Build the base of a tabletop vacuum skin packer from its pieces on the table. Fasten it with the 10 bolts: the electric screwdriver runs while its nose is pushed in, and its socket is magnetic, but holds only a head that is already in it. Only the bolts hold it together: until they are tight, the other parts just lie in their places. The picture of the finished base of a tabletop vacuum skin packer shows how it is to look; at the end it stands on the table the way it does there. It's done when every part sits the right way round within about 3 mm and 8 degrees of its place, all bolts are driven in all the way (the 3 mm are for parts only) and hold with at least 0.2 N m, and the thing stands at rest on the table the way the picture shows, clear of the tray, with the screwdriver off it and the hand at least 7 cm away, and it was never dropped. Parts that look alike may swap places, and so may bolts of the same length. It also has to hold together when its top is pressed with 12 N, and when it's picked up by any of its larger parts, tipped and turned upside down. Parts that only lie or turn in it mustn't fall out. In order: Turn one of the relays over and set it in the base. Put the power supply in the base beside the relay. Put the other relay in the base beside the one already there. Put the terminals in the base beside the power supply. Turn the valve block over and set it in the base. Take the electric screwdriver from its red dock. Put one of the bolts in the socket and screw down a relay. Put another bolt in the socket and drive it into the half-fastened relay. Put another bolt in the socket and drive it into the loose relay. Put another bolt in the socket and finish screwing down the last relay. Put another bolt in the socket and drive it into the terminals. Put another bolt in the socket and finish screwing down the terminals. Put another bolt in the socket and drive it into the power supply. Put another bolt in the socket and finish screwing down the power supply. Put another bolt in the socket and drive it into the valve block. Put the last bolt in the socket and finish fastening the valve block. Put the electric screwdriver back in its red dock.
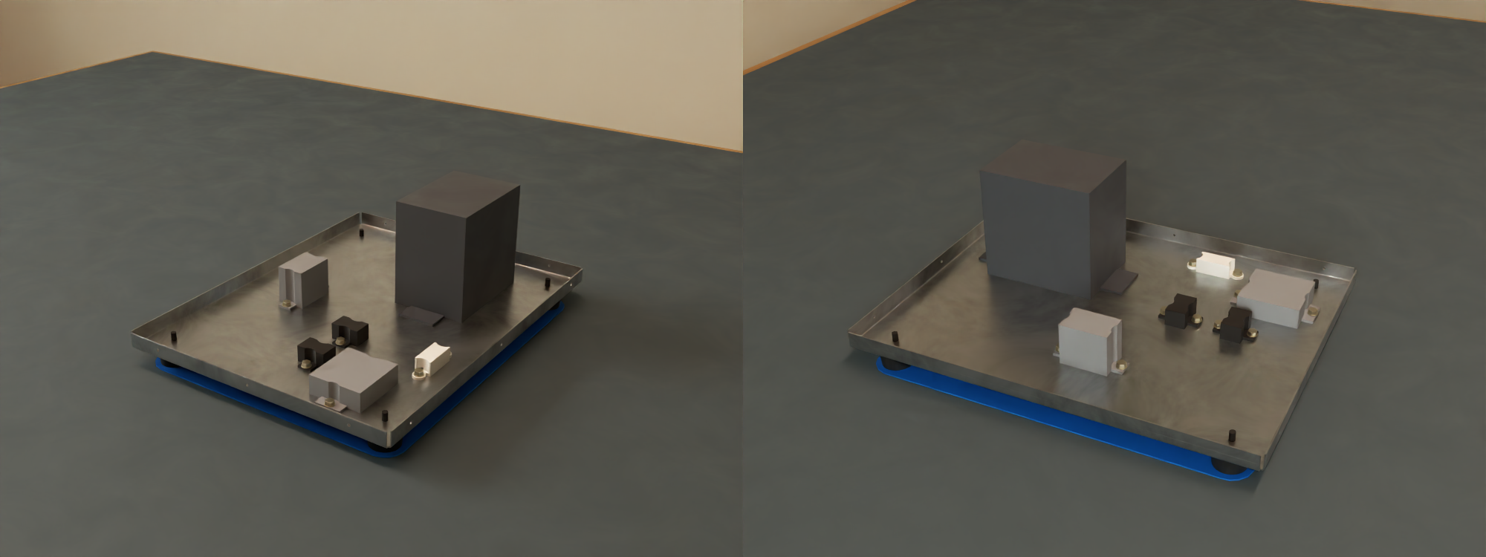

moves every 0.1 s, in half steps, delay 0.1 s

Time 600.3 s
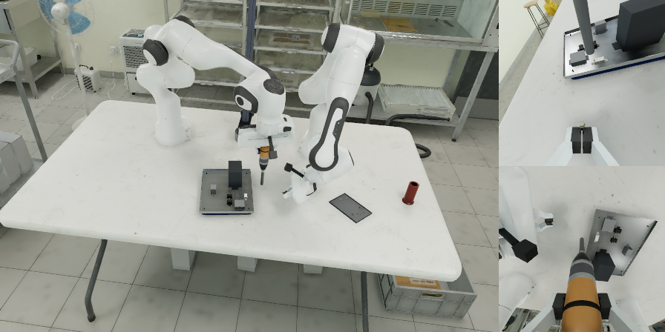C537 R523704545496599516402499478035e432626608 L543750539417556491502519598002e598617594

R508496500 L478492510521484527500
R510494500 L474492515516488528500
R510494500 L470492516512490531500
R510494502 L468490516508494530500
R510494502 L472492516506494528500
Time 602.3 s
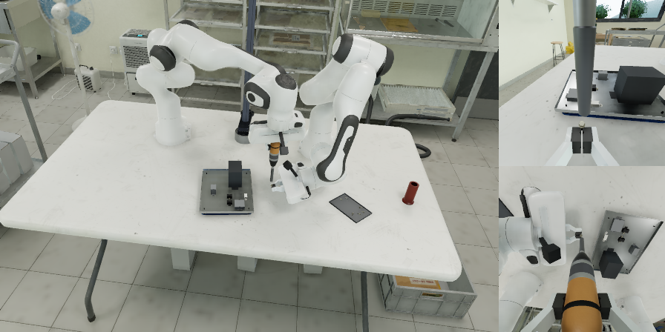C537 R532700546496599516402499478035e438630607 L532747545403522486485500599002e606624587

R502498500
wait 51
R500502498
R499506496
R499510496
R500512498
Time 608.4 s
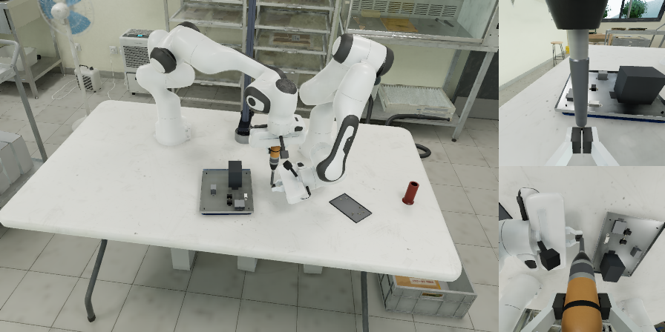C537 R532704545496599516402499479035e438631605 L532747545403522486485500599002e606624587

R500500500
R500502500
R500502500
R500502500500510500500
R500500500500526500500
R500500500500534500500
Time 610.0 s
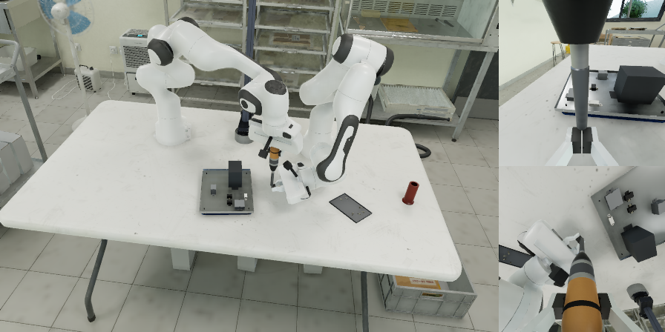C537 R532705545508599515415499553035e436626610 L532747545403522486485500599001e606624587

R500500500500536500500
R500500500500538500500
R500500500500538500500
R500500500500526500500
R500500500500510502500
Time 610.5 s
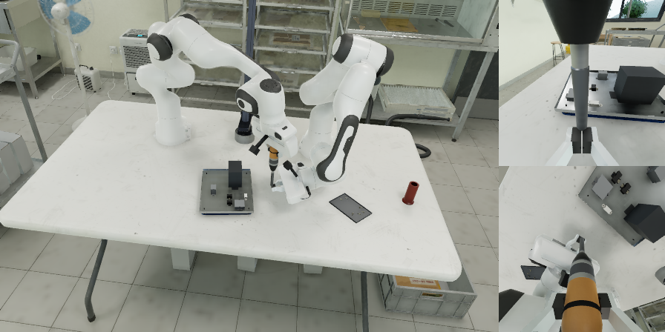C537 R532705545513598512437499577035e436623613 L532747545403522486485500599001e606624587

R500500500500502500500
hold
R498498500500500500500
R500498500
hold
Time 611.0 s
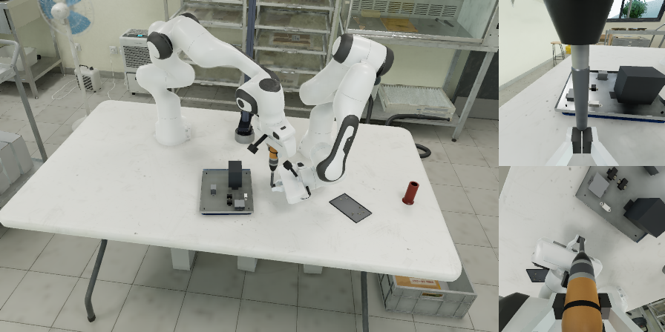C537 R532705545513599511441499580035e436623613 L532746545403522486485500599001e606624587

hold
hold
hold
hold
hold
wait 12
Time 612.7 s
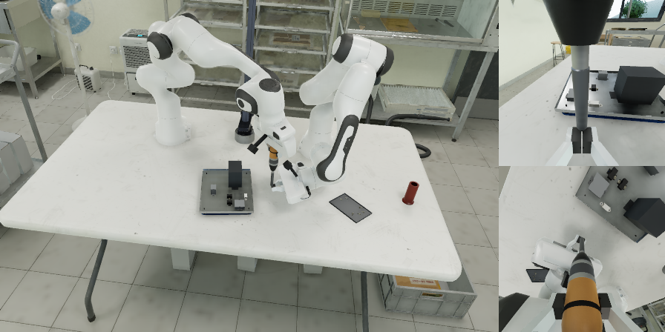C537 R532705545513599511441499580035e436623613 L532746545403522486485500599001e606624587

hold
hold
hold
hold
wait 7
R500496500
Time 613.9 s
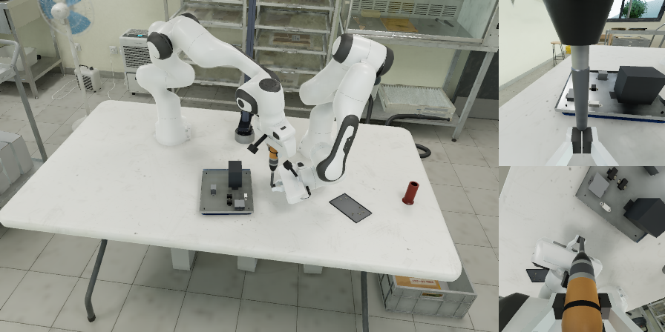C537 R532705545513599511441499580035e436623613 L532746545403522486485500599001e606624587

hold
hold
hold
hold
hold
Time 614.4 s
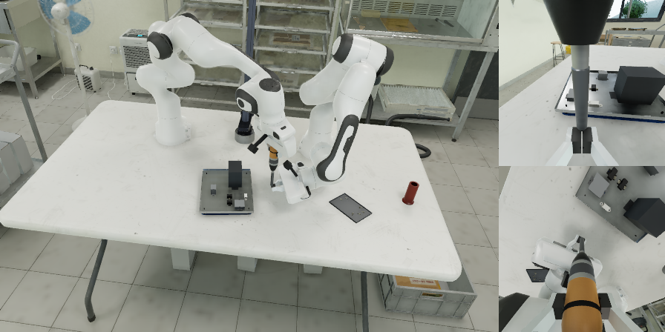C537 R532705545513599511441499580035e436623613 L532746545403522486485500599001e606624587

hold
L500502500500500500514
L500502500500500500511
hold
hold
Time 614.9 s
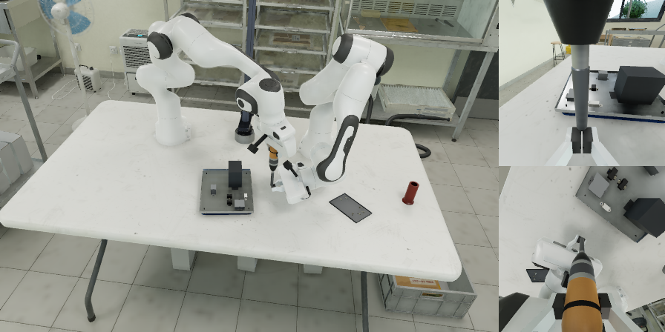C537 R532705545513599510441499580035e436623613 L532747545403522486485500599010e606624587

hold
R500498500
hold
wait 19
R500496500 L502500500
R500492502 L506498501
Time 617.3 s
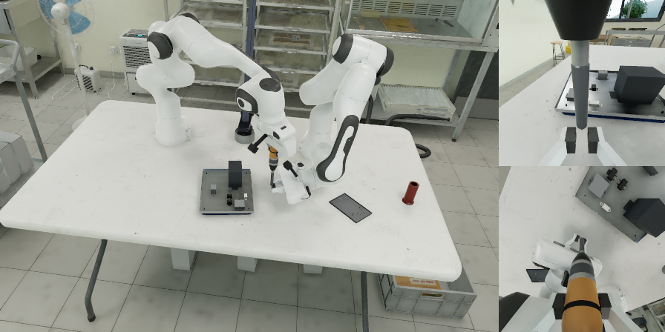C537 R532705545513599511441499580035e436623613 L532747545403522486485500599013e606624587

R492488500500494500500 L516496501500500498500
R482484496498484500500 L526494502500504498500
R461492490498468502500 L540496496500514492500
R442506485498452502500 L552498489501526484500
R424518482500442502500 L563504475498544473500
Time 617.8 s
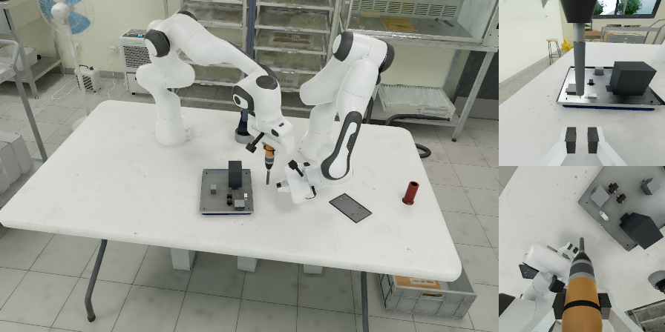C537 R524703544510599511423500564035e432621614 L541746545404528495495500600013e607622590

R418522482500436502500 L570510462496560462496
R415524484500432502500 L577514455491570455500
R410526483502432502500 L585514455485574454500
R414526484504434501500 L590516460479574457504
R420526483504438501500 L595516465472574459500
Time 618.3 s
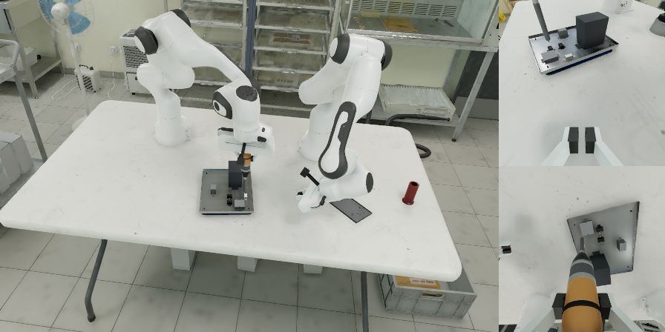C537 R501711539500599515400499506035e423619614 L562749534434562543555501583006e604623587

R437528487502452500500 L598514474467576464500
R457532491502468500500 L598514480462576467500
R478528495502484502500 L599514484457574472500
R493518496500494502500 L599512488456574478500
R500506498 L595510494452576486500
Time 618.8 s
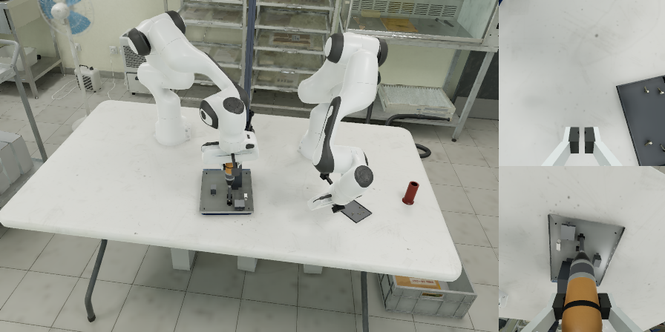C537 R491718537495599516402499478035e420621611 L589753529486590542596501528006e600620590

R500502500 L590512501451576491500
L585514506453570498500
R500498500 L574516506456566503500
L558520506466552505500
L540526504476534505500
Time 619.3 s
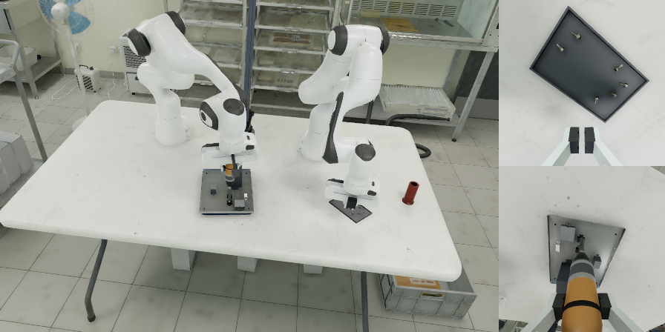C537 R491719537495599516402499478035e420621611 L610757530501600506594501466006e605616597

L522524503487518503500
L510516502
L502506500
hold
L500502500
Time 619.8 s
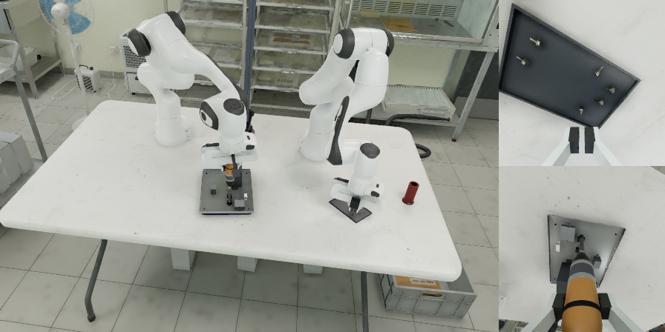C537 R491719537495599516402499478035e420621611 L613761530500600501591500459006e608618596

hold
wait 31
R502500500
R502504500
R502506502
R500506500
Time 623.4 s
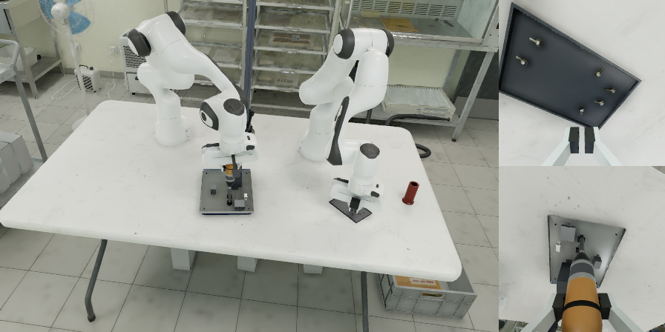C537 R491719537495599516402499478035e420621611 L613761530500600501591500459006e608618595

R500506500
R500508500
R502506500
R502506500
R500504500
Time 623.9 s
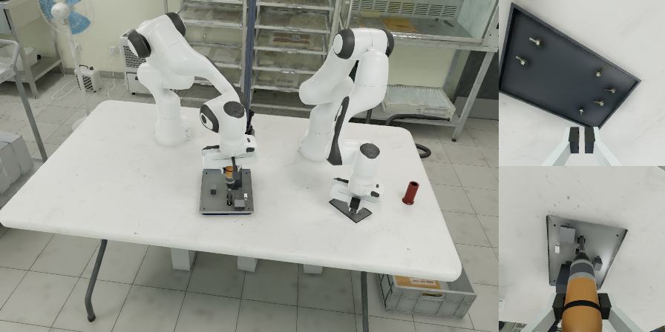C537 R492721537495599516402499478035e420622610 L613761530500600501591500459006e608618595

hold
R500502500
R500502500
R500502500
R500502500
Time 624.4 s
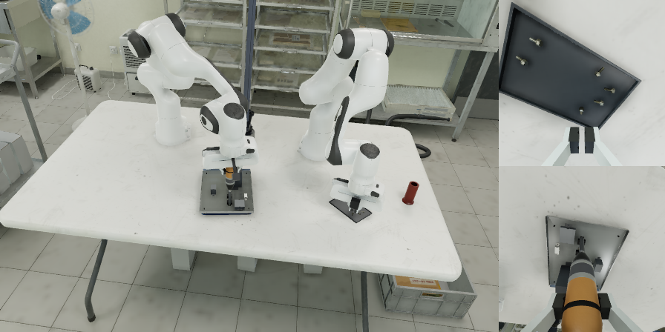C537 R491723537495599516402499478035e420622609 L613761530500600501591500459006e608618595

hold
hold
hold
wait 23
R500500500
R500504500
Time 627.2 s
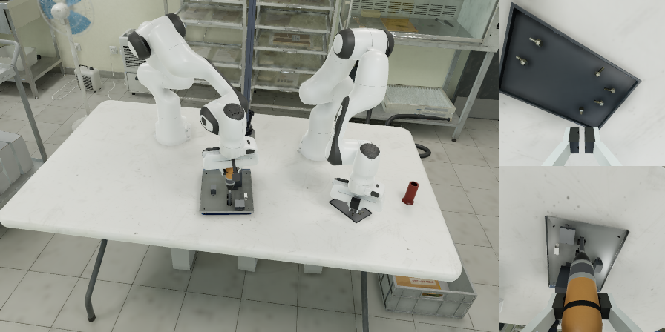C537 R491723537495599516402499478035e420622609 L613761530500600501591500459006e608618595

R500510500
R500510500
R500510500
hold
hold
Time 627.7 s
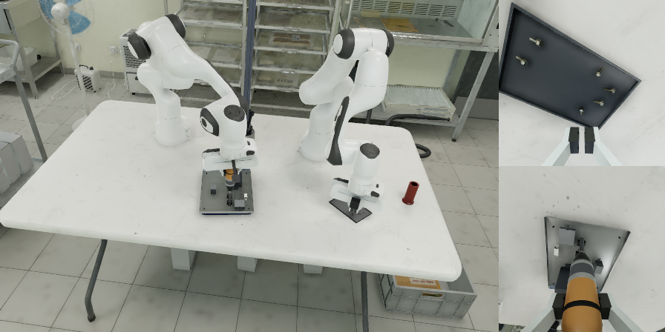C537 R492725537495599516402499478035e420623608 L613761530500600501591500459006e608618595

R500508502
R500510502
hold
hold
hold
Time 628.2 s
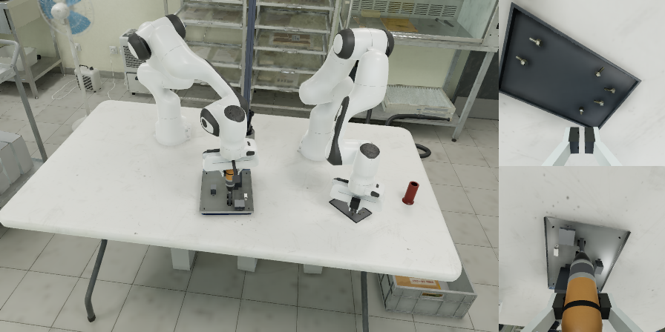C537 R492725537495599516402499478035e420623608 L613761530500600501591500459006e608618595

hold
hold
R500510502
hold
hold
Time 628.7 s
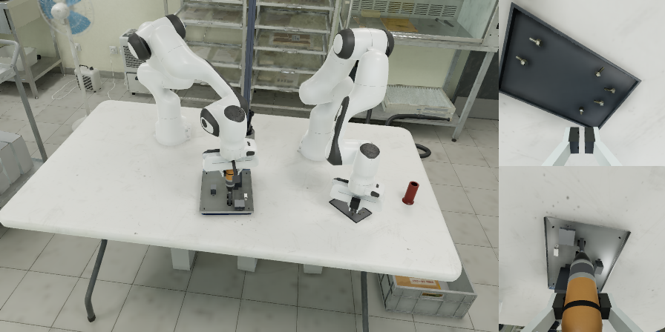C537 R492725537495599516402498478035e421623608 L613761530500600501591500459006e608618595

hold
hold
hold
hold
R498510500
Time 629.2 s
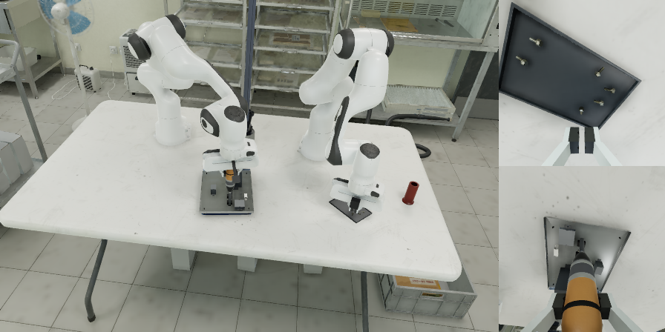C537 R492725537495599516402498478035e421623608 L613761530500600501591500459006e608618595

hold
hold
R500508502
hold
hold
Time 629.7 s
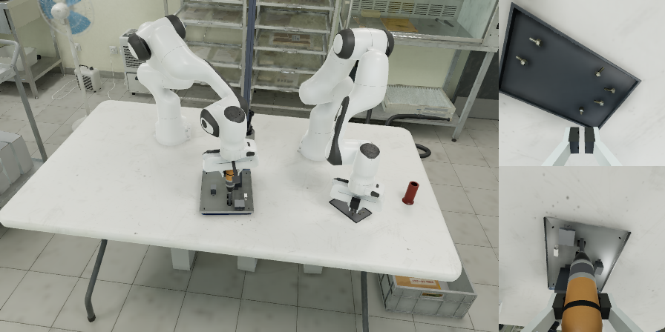C537 R492725537495599516402499478035e421623608 L613761530500600501591500459006e608618595

hold
hold
hold
R500510502
hold
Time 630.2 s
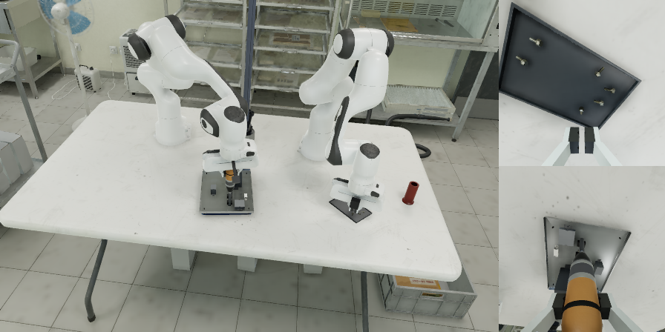C537 R492725537495599516402499478035e420623608 L613761530500600501591500459006e608618595

hold
hold
hold
hold
hold
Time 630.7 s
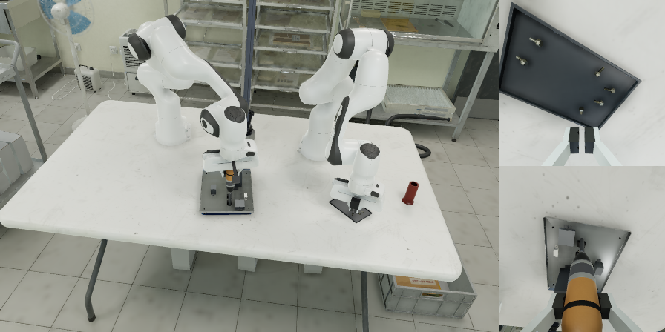C537 R492726537495599516402499478035e420623608 L613761530500600501591500459006e608618595

R500510500
hold
hold
R498508502
hold
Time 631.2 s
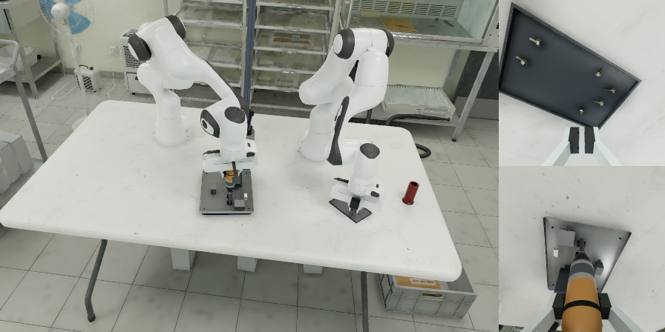C537 R492726537495599516403498477035e421624608 L613761530500600501591500459006e608618595

hold
R500510502
hold
hold
hold
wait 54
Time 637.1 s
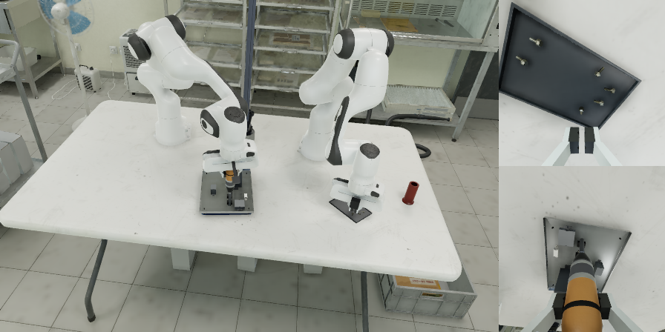C537 R492726537495599516402499478035e421623608 L613761530500600501591500459006e608618595

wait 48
L500500500500500500494
R500506502 L498504498
R500502502 L498508498
R500496502 L497516497
R500492502 L498520498500502500500
R500484500 L498520498
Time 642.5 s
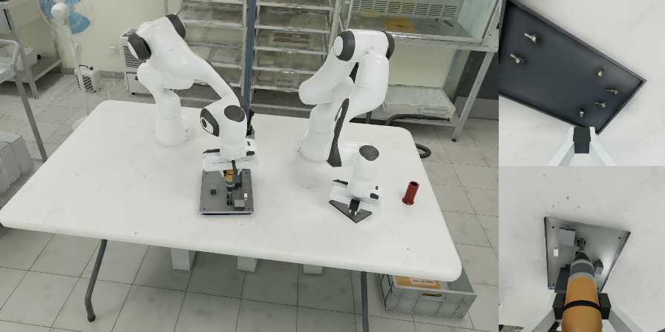C537 R492725537495599515402499478035e420623609 L612764530500600501591500458000e608620593

R500470498 L500516500
R501466496 L502508502
R499474496 L503504507
R500484498 L504502509
L504500511
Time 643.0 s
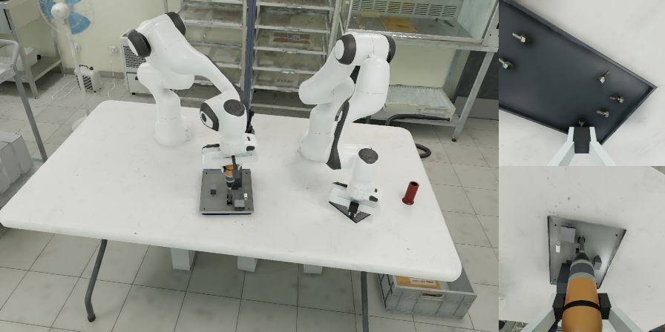C537 R492719536495599516402499478035e420621611 L613766531500600501591500458000e609621591

R500496500 L504500509
L503500507
hold
hold
L500498498
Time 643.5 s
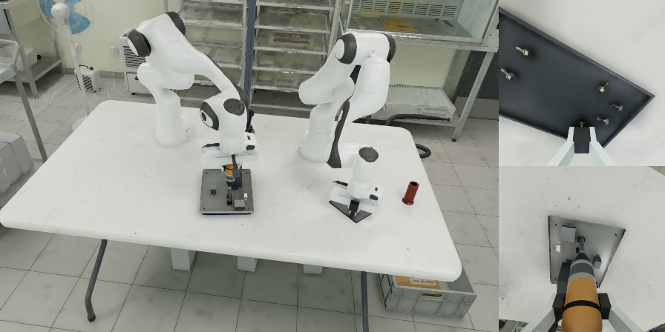C537 R492718536495599516402499478035e420621611 L614766532500600501591500458000e609621592

L499498496500500500514
L499492496500500500510
L498482498
L500476500
L502478502
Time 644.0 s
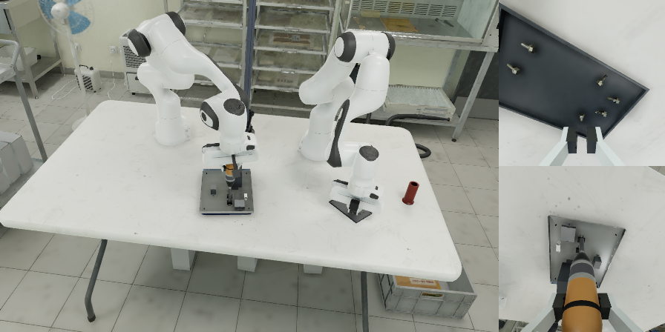C537 R492718536495599516402499478035e420621611 L613763531500600501591500458010e608619594

L501486504
hold
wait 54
L500500500500500500503
L500506498
L500516498500498500500
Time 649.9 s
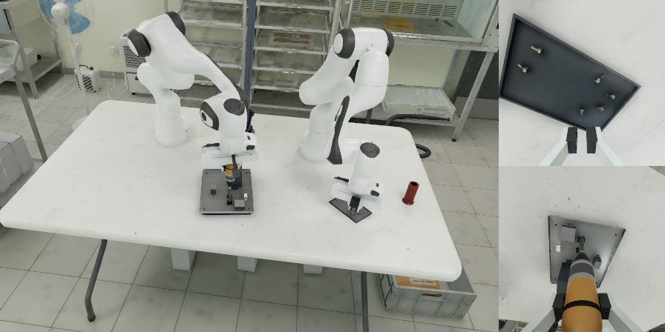C537 R492718536495599516402499478035e420621611 L614761532500600501591500458010e608618596

L498522498
L498522498500500500495
L500518500
L500514500
L500508500
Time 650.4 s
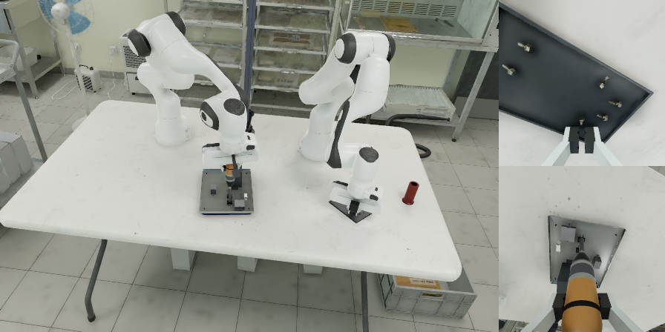C537 R492718536495599516402499478035e420621611 L613766532500600501591500459006e609621591

L500504500
hold
hold
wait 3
Le492500498
hold
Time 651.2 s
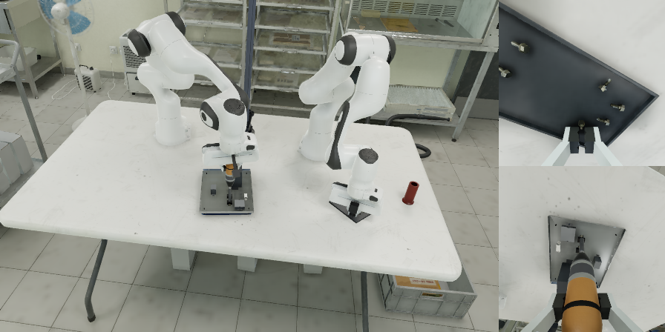C537 R492718536495599516402499478035e420621611 L613767532500600501591500459006e608622591

hold
hold
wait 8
L500500500500498500494
hold
hold
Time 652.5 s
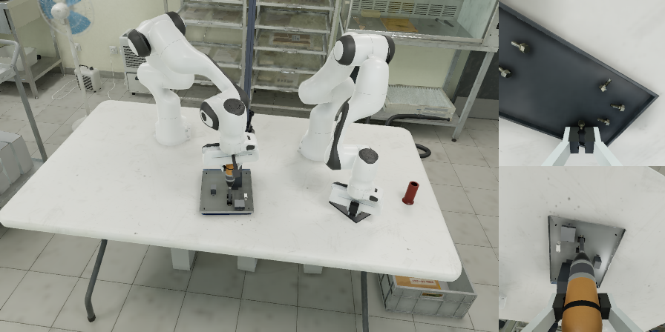C537 R492718536495599516402499478035e420621611 L613767532500600501591500459006e608621591

hold
hold
hold
hold
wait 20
R502498500500502500500
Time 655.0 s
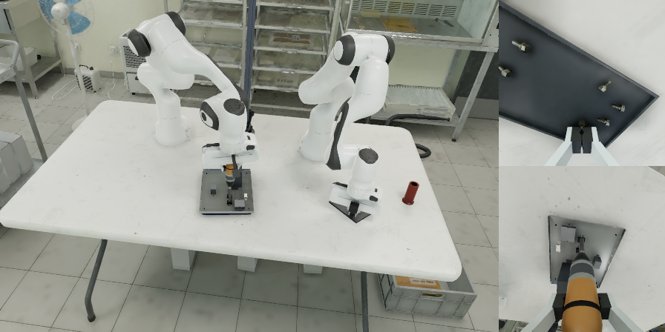C537 R492718536495599516402499478035e420621611 L613767532500600501591500459002e608621591

R512492503500510500500 L500496500500502500500
R527486506498522500500 L498490500500500500500
R552474513496540499500 L490480498504494499500
R568468519496552501500 L480476498511484496500
R560470517498544502500 L459472493520466494500
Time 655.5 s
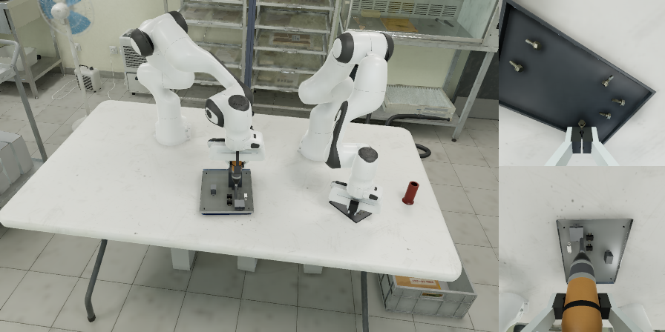C537 R502714539499599515400498507035e424620612 L611764531501600504593501464002e605619593

R543480511498532500500 L439474491530452492500
R534484505498528498500 L421476487540440494500
R537482508498528498500 L410480489545432499500
R538480506500530500500 L401484495548430506500
R538480506500530500500 L395484502547430512500
